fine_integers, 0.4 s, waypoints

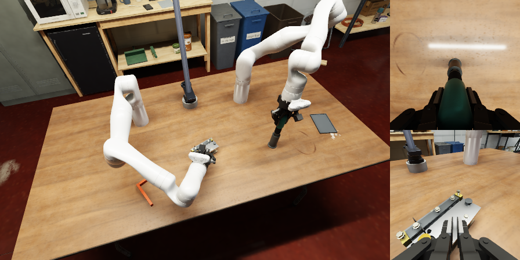R 443 -27 73, -78 47 -41, 52 85 0, 6. L 460 344 195, 0 1 -100, 0 -100 -1, 35. Camera 1001 -186 923, -64 13 -76, 26 96 -5
44340,-2667,7283,-5408,-19386,-3521,635,45958,34373,19510,-31364,11,-48,3549

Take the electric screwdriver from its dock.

44328,-2665,6799,-5496,-19337,-3531,813,46111,34405,23646,-31438,12,48,2570
